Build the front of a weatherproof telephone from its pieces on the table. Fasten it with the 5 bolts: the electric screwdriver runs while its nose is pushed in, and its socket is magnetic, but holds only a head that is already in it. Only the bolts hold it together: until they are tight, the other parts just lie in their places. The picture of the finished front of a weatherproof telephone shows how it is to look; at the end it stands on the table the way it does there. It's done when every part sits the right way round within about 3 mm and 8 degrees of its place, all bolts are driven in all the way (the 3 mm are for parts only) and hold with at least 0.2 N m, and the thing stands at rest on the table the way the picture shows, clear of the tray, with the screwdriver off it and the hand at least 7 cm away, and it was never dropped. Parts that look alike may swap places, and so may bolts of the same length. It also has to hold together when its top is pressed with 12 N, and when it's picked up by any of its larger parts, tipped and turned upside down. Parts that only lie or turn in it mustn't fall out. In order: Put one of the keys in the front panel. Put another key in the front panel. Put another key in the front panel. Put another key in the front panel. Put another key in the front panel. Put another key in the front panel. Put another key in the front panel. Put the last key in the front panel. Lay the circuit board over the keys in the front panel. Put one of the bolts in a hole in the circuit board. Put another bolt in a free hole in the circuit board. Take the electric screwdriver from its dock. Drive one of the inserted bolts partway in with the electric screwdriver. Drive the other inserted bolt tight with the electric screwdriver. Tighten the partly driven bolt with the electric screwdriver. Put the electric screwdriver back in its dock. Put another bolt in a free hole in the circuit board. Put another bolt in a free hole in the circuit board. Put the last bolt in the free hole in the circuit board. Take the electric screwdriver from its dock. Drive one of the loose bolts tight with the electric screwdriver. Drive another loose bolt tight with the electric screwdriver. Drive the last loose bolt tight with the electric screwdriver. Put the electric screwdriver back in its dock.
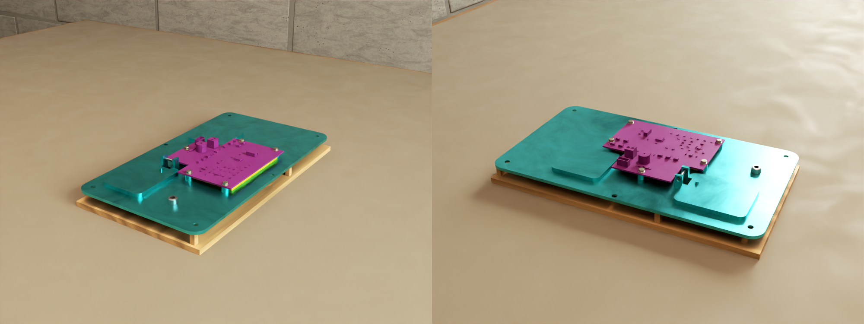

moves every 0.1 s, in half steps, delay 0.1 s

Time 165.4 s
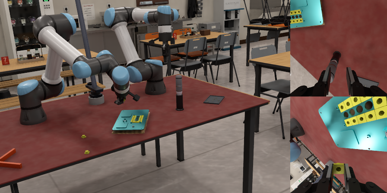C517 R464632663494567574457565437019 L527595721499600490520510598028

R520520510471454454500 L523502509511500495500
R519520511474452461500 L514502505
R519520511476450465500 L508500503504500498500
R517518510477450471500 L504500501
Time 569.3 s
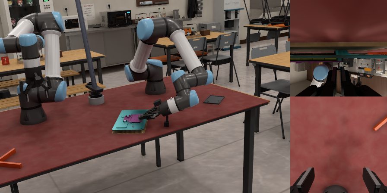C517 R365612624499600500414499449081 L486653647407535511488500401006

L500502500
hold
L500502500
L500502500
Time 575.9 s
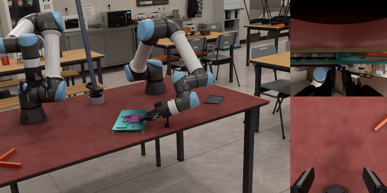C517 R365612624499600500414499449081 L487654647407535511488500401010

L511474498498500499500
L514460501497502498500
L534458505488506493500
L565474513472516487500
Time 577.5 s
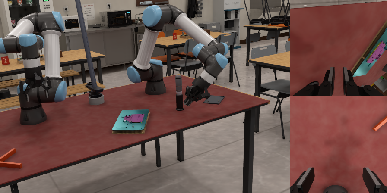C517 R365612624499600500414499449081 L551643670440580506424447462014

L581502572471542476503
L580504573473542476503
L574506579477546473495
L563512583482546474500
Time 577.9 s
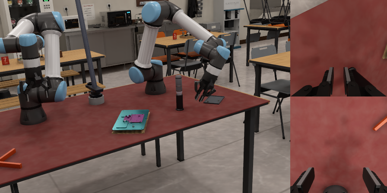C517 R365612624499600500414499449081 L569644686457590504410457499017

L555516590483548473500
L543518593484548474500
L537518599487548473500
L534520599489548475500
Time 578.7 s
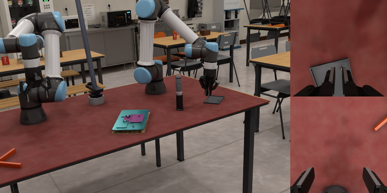C517 R365612624499600500414499449081 L588651726494600500425495566012

L506528522499512492500
L501524508
L499516502
L498508499500500500500
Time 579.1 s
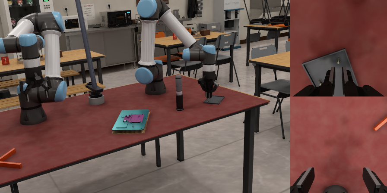C517 R365612624499600500414499449081 L589656731499600499431500572012

hold
L500500500
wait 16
L500502500500502500500
L501508498
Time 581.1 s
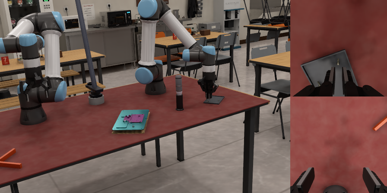C517 R365612624499600500414499449081 L589657731499600498431500572012

L501512498500504500500
L500512500
L500510500500502500500
L500510500500502500500
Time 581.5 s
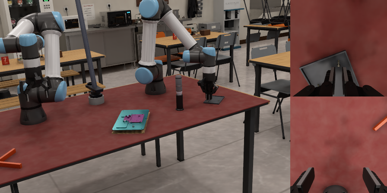C517 R365612624499600500414499449081 L589659731498600499433500574012

L500510500
L500508500
L500506500
L500504500
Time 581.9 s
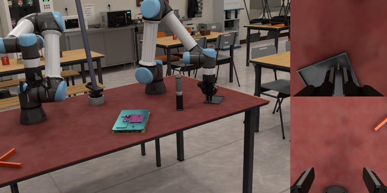C517 R365612624499600500414499449081 L589661731498600499433500574012

L500504500
L500504500
L500500500
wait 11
L500498500
hold
hold
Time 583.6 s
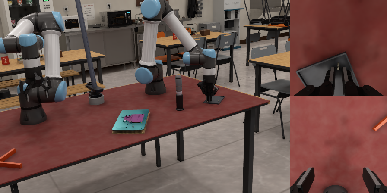C517 R365612624499600500414499449081 L589661731499600499433500574012

hold
L498502499
L498504499
L500506500
hold
L500500500
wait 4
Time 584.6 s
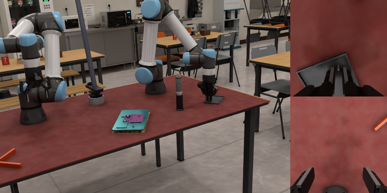C517 R365612624499600500414499449081 L589662730498600499433500574012

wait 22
L500500500500500500494
L500500500500500500494
hold
hold
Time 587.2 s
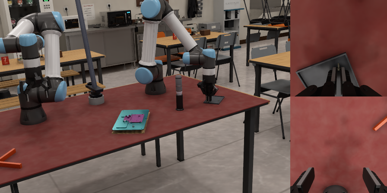C517 R365612624499600500414499449081 L589662730498600499433500574007

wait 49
L500496500
L500494500
L500492500
L498488499
L499472494
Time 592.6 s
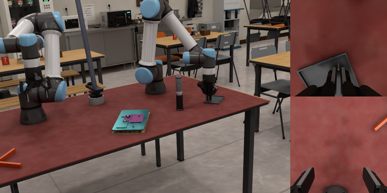C517 R365612624499600500414499449081 L589661730498600499433500574007

L500456490500502497500
L492456464501506491500
L482468427502510484500
L476476408503514480500
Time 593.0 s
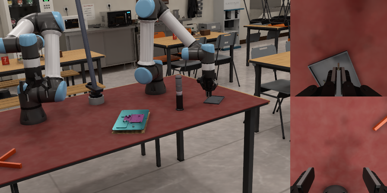C517 R364612624499600500414499449081 L588653726502600499435502576007

R500500500 L471478404501514478500
L470480402499514477500
L469482403499514477500
L469480400499516477500
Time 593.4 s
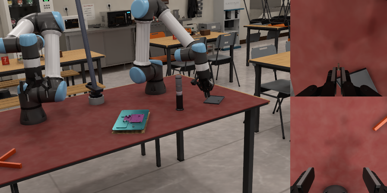C517 R365612624499600500414499449081 L582648706518598499444511582007

L469482403501516478500
L461484404502514477500
L452486413501514476500
L438490422501516476500
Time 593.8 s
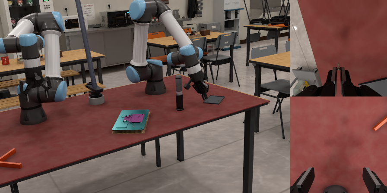C517 R365612624499600500414499449081 L575643684534594498456518588007

L428494432503514475500
L419496441505514476500
L411500449505514476500
L410500457505512476500
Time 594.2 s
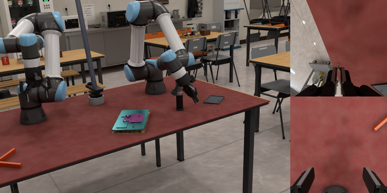C517 R365612624499600500414499449081 L559642668550586495470523593007

L406500459508512476500
L404500465508512476500
L400500471508512476500
L397502484508512476500
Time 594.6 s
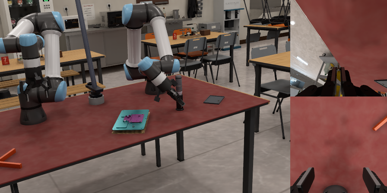C517 R365612624499600500414499449081 L538641660565576494483522596007

L398504497509512477500
L399504513511510475500
L400506528511508475500
L404506536511508475500
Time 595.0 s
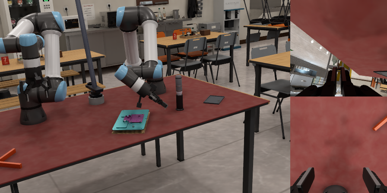C517 R365612624499600500414499449081 L516642659577563493495517598007

L406508540512508477500
L403508541512508477500
L404508539511506478500
L408508537511506478500
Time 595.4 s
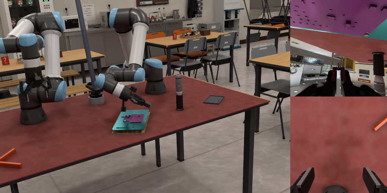C517 R365612624499600500414499449081 L494643667587549492504510599007

L415508535511506481500
L436516527509504484500
L461524516504500491500
L485526507502498497500
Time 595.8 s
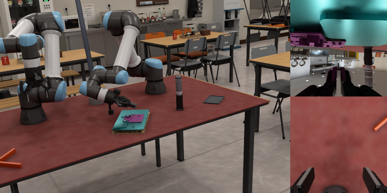C517 R365612624499600500414499449081 L476645674593536489511502599007

L496520502
L500512500
hold
hold
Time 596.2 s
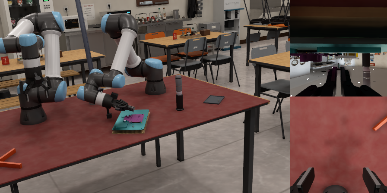C517 R365612624499600500414499449081 L473650675593534490510501600007

hold
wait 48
L502504501
L503508502
L503512502501500498500
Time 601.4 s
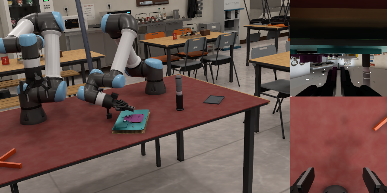C517 R365612624499600500414499449081 L474650675593535491510501600007

L504510501
L504508501
L502506501
L499506502
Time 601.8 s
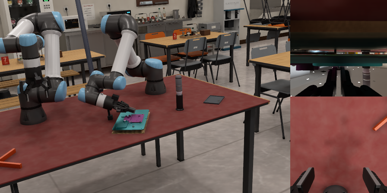C517 R365612624499600500414499449081 L475652676594534491510500600007

L500504500
L500502500
L500502500
hold
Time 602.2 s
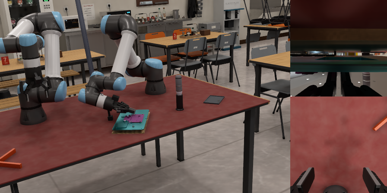C517 R365612624499600500414499449081 L475653676594534491510500600007

L500500500
hold
hold
hold
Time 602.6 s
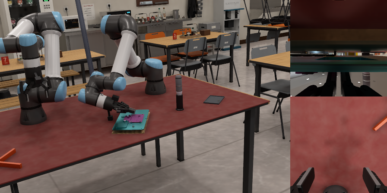C517 R365612624499600500414499449081 L475653676594534491510500600007

hold
hold
hold
hold
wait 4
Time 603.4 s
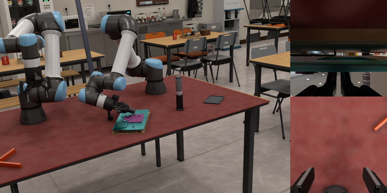C517 R365612624499600500414499449081 L475653676594534491510500600007

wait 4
L500498500
L498498499
hold
hold
L500502500
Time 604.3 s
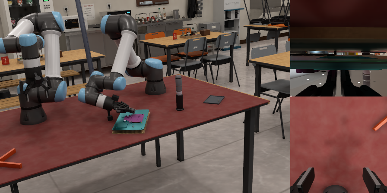C517 R365612624499600500414499449081 L474653675594534491510500600007

L500504500
hold
hold
L500502500
L500504500
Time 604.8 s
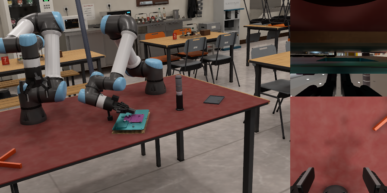C517 R365612624499600500414499449081 L474654675594534491510500600007

hold
L500502500
L500504500
hold
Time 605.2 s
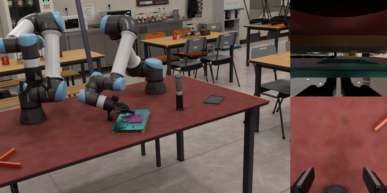C517 R365612624499600500414499449081 L474654675594534491510500600007

L500502500
hold
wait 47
L500502500500500500504
hold
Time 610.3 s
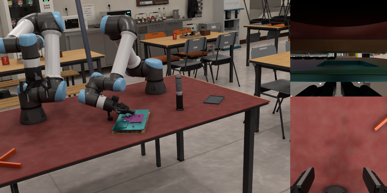C517 R365612624499600500414499449081 L474655675594534491510500600007

hold
hold
L499500502
L499498502
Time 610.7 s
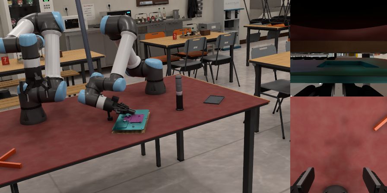C517 R365612624499600500414499449081 L474655675594534491510501600011

L496494502
L493486502
L495474504
L502460507496498502500
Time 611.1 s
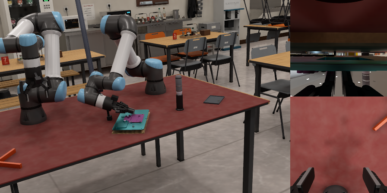C517 R365612624499600500414499449081 L473653676594534491510500600011

L518458523489492509504
L541472552475484517500
L558484573466478522500
L564490579464476526500
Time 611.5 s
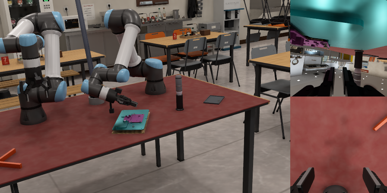C517 R365612624499600500414499449081 L479646684591541493501514599015

L565490580463474527500
L564492582461474526500
L568494580461474526500
L573496576463472527504
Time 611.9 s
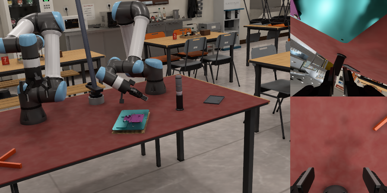C517 R365612624499600500414500449081 L494644702582557495478540589015

L579498568464470526500
L581500559467468525500
L585500553468466526500
L589500548471464526500
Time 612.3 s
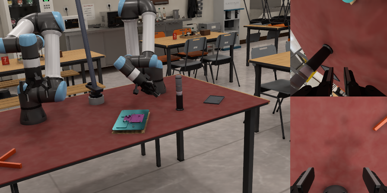C517 R365612624499600500414500449081 L512643716569572495449554567019

L591500545475464524500
L596500545475462524500
L599500545475460524505
L599498540478458523500
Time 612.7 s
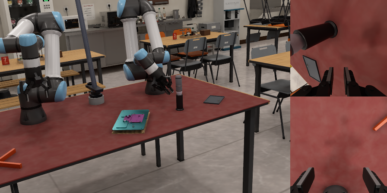C517 R365612624499600500414499449081 L532644726555584496424552538019

L601498534481456523500
L602502530484456525500
L603504521485454524500
L605508512488454523500
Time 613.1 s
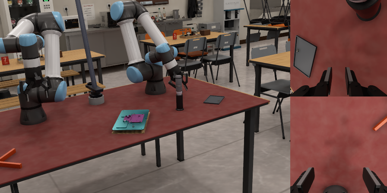C517 R365612624499600500414499449081 L554644734539592498408539503024

L603510501491454523503
L604512494492452524500
L600516492493454522494
L603520491493454522500
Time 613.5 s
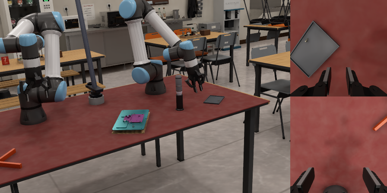C517 R365612624499600500414499449081 L577647734521598502408521467027

L599520493493454522500
L592520493495456521500
L576522494495464516500
L548528495496478509500
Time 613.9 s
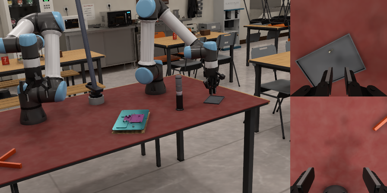C517 R365612624499600500414499449081 L597651732504600502422504438021

L524530498496488505500
L508524499
L502514501
L500504500
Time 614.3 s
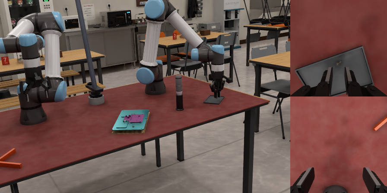C517 R365612624499600500414499449081 L602657732500600500427500432021

hold
hold
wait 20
L500502500
L498506499
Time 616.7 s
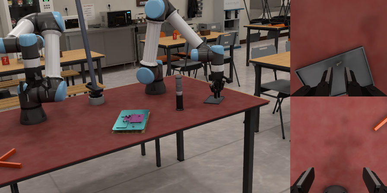C517 R365612624499600500414499449081 L602657732500600500427500432021

L498510499
L501510498501500498500
L501510498
L501510498
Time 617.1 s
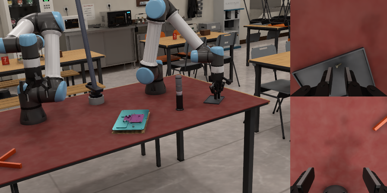C517 R365612624499600500414499449081 L602659731501600501427501432021

L500512500
L500510500
L500508500
L500506500
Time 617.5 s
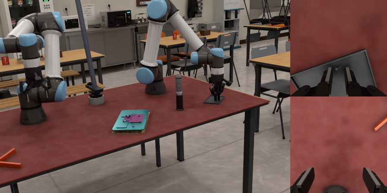C517 R365612624499600500414499449081 L602661731501600501427501432021

L500504500
L500500500
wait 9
L500500500500500500479
hold
hold
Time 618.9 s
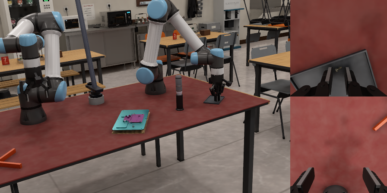C517 R365612624499600500414499449081 L602662731501600501427501432021

hold
hold
L496496505
L494492508
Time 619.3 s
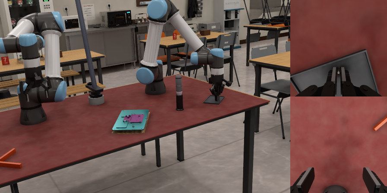C517 R365612624499600500414499449081 L602662731501600501427501432006

L493494510
L493500510
L495504506
L498506503500500500515
